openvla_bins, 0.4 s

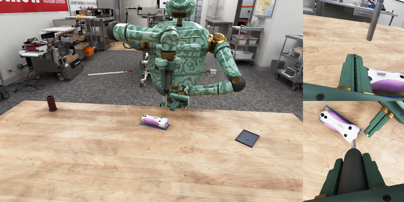R 72 -83 873, -1 89 46, 90 -19 39, 32. L 111 39 968, -44 47 -76, -89 -19 41, 2. Base. Camera 1326, 1 -89 -45

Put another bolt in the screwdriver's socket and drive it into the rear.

128 124 127 128 128 128 51 103 131 111 125 144 145 0 128 128 128
